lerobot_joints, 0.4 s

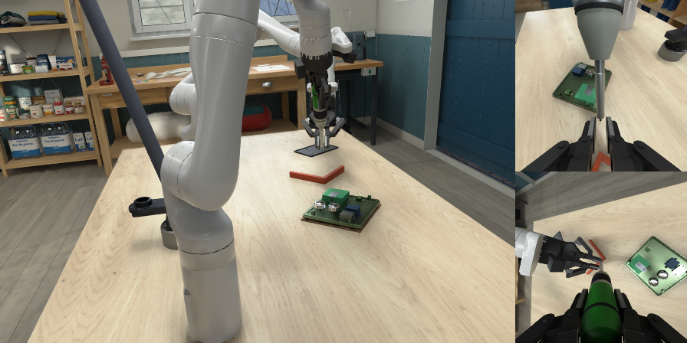R joints 31 18 -23 95 -3 41 -49, 387 110 1059, 17 44 -88, 4 -90 -44, 37. L joints -50 63 -72 104 17 57 90, 423 212 907, -24 -66 -71, -94 35 0, 14. Camera 70 -945 1265, 12 93 -34, 99 -16 -7
{"right_j1.pos": 30.7, "right_j2.pos": 17.9, "right_j3.pos": -22.6, "right_j4.pos": 95.4, "right_j5.pos": -2.6, "right_j6.pos": 40.9, "right_j7.pos": -49.3, "right_grip.pos": 43, "left_j1.pos": -50.4, "left_j2.pos": 63.5, "left_j3.pos": -72.1, "left_j4.pos": 104.0, "left_j5.pos": 17.3, "left_j6.pos": 57.5, "left_j7.pos": 89.5, "left_grip.pos": 16}

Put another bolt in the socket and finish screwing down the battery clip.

{"right_j1.pos": 33.1, "right_j2.pos": 19.4, "right_j3.pos": -20.7, "right_j4.pos": 91.1, "right_j5.pos": 0.9, "right_j6.pos": 49.1, "right_j7.pos": -51.9, "right_grip.pos": 33, "left_j1.pos": -47.6, "left_j2.pos": 64.2, "left_j3.pos": -72.0, "left_j4.pos": 99.4, "left_j5.pos": 17.7, "left_j6.pos": 61.2, "left_j7.pos": 90.9, "left_grip.pos": 9}
